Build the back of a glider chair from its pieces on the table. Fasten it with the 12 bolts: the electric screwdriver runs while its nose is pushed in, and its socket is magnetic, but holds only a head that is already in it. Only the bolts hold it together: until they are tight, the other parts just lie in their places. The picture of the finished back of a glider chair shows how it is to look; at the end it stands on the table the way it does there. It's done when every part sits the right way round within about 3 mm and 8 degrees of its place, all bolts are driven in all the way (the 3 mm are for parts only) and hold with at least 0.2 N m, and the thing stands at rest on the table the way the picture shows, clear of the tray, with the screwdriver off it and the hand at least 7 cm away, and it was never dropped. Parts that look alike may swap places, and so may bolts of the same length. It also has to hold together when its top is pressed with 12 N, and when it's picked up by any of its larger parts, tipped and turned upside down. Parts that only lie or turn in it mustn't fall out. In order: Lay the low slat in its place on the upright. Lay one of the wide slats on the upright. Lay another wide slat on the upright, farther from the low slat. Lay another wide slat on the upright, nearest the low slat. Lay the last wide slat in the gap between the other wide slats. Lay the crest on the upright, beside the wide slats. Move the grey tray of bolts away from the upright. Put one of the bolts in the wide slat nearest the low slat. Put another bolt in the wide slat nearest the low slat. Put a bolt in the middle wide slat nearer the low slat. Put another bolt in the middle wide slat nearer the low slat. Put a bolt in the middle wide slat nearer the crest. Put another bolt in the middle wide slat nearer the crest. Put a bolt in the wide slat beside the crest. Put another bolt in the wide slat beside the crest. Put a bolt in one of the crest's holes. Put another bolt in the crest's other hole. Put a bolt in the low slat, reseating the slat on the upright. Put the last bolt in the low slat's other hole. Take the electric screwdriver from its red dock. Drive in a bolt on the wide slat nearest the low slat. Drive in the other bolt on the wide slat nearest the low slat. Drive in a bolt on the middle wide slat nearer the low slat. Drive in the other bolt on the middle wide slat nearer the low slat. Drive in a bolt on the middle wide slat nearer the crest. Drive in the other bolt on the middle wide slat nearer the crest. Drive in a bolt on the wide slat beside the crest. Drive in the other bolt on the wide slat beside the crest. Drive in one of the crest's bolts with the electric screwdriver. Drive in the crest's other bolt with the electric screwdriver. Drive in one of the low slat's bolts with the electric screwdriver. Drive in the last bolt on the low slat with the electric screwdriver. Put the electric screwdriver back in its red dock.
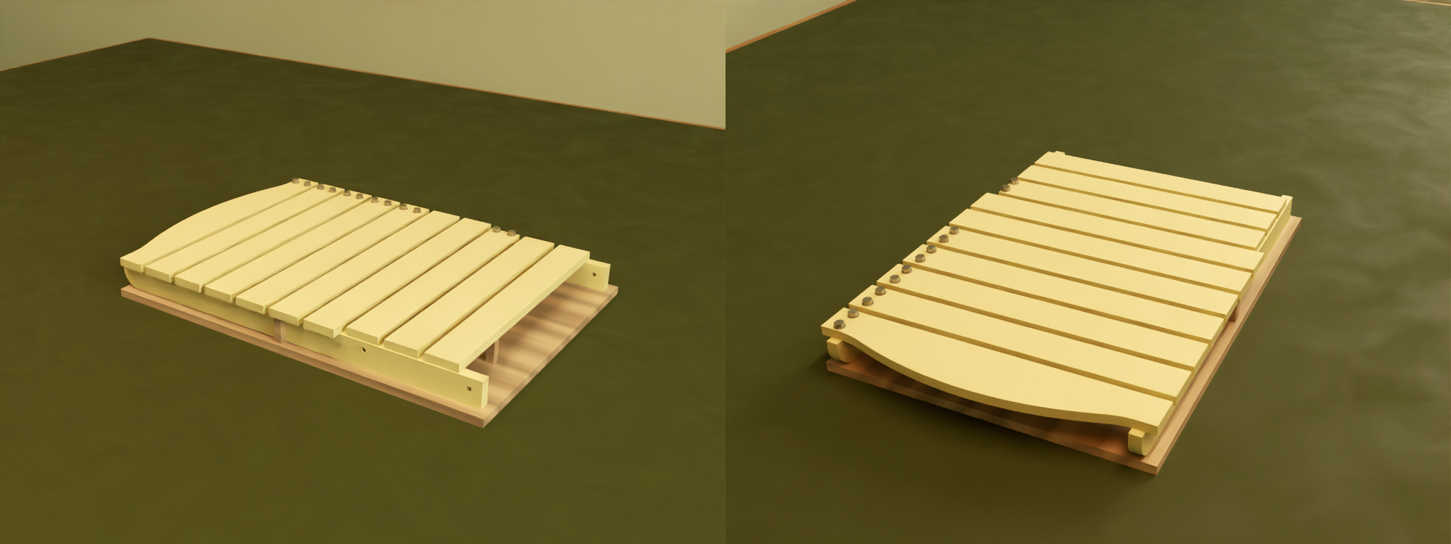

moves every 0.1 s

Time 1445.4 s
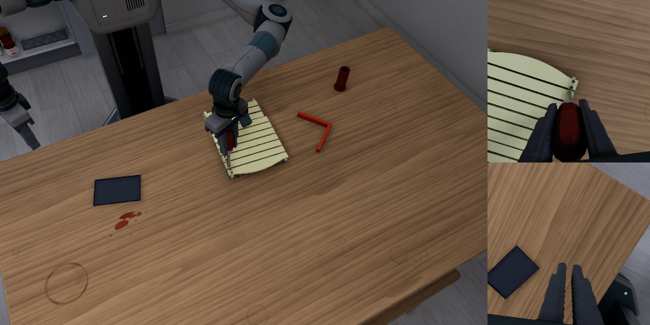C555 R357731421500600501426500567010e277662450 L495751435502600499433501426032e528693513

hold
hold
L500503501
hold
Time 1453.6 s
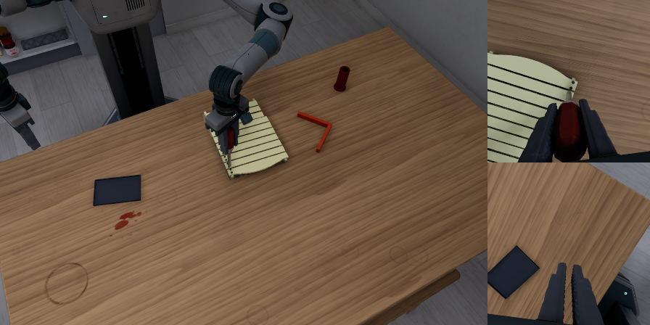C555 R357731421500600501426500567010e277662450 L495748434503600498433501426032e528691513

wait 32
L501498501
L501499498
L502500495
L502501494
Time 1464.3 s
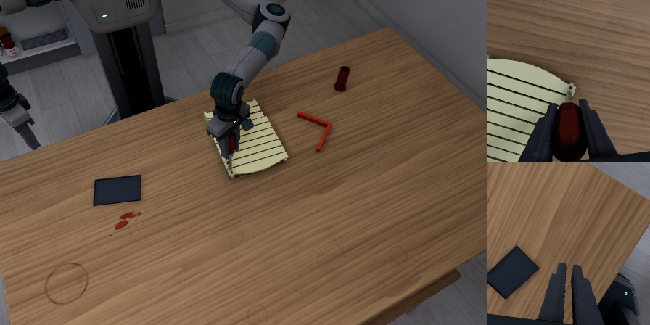C555 R357731421500600501426500567010e277662450 L496750431502600499433501426032e526691511

hold
L501503501
hold
hold
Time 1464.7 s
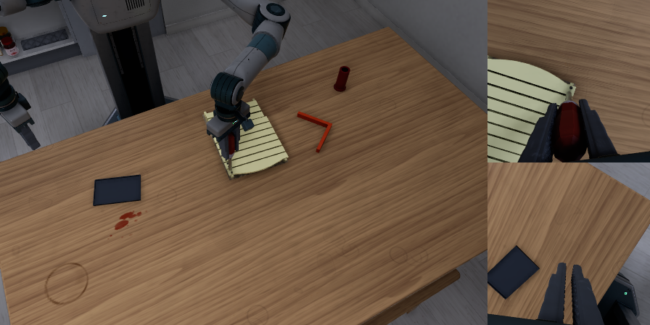C555 R357731421500600501426500567010e277662450 L496750431502600499433501426032e526691511

L500503501
hold
hold
L501503502
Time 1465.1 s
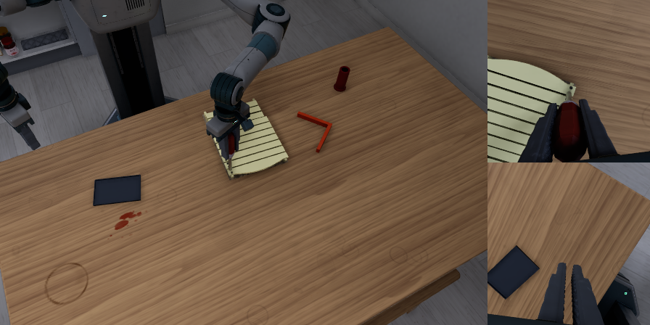C555 R357731421500600501426500567010e277662450 L496751431503600499433501426032e526691511

hold
hold
L500503501
hold
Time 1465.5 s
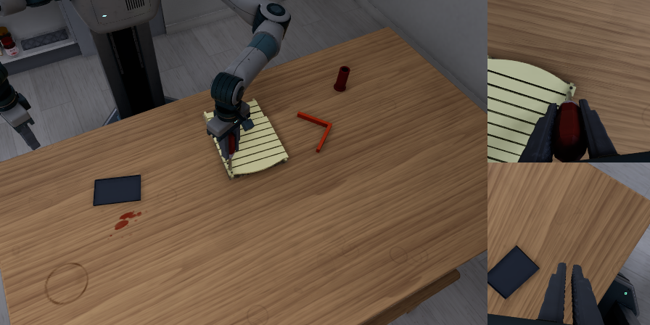C555 R357731421500600501426500567010e277662450 L496751431502600499433501426032e526691511

L500503501
hold
hold
L501503501
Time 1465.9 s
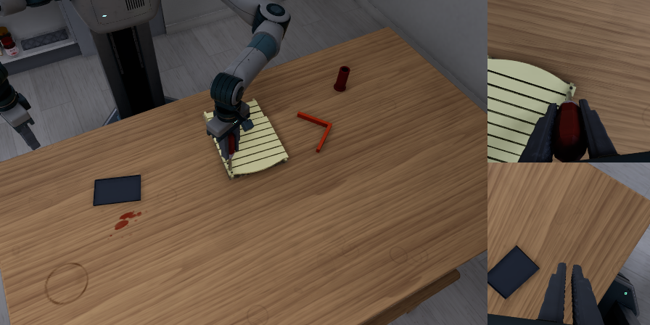C555 R357731421500600501426500567010e277662450 L496751431502600499433501426032e526691511

hold
hold
L500503501
hold
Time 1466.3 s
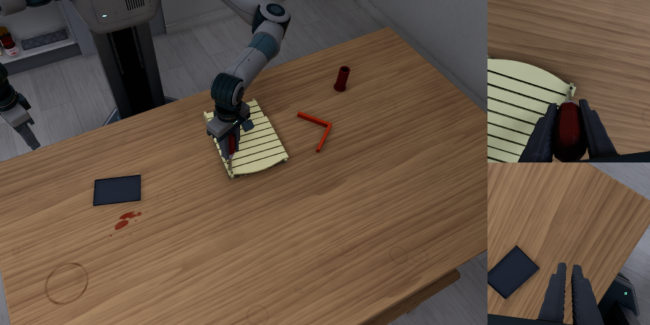C555 R357731421500600501426500567010e277662450 L496751431502600499433501426032e526691511

hold
hold
L501503502
hold
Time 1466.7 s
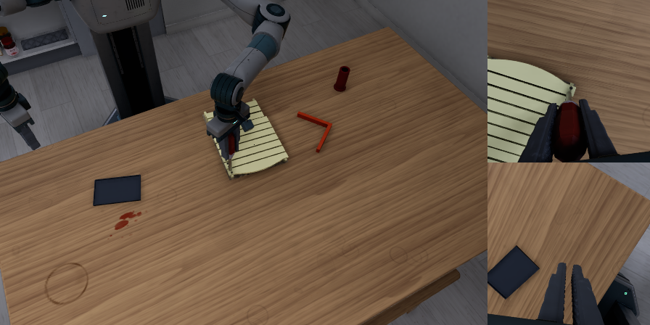C555 R357731421500600501426500567010e277662450 L496751431502600499433501426032e526691511

hold
L500503501
hold
L500503501
